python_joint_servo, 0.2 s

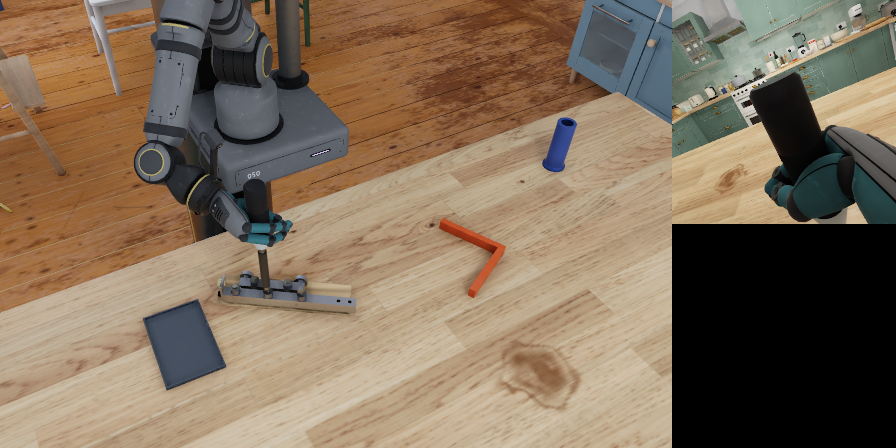R joints 41 24 -1 113 89 66 -55, 495 -117 185, 31 88 -36, 94 -34 -4, 0, tips 12 39 101, 18 38 103, 4 37 102. Torso joints 464. Base. Camera 1116 -384 846, -62 36 -70, 49 87 1
arm.servo_j([0.722, 0.417, -0.015, 1.976, 1.559, 1.157, -0.966])
arm.gripper.move(0.000)
arm.move_thumb(0.012, 0.039, 0.101)
arm.move_index(0.018, 0.038, 0.103)
arm.move_middle(0.004, 0.037, 0.102)
torso.move(0.464)
base.move(0.000, 0.000, 0.000)

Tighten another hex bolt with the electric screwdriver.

arm.servo_j([0.719, 0.418, -0.014, 1.974, 1.559, 1.152, -0.966])
arm.move_thumb(0.022, 0.062, 0.089)
arm.move_index(0.015, 0.011, 0.082)
arm.move_middle(0.004, 0.031, 0.098)
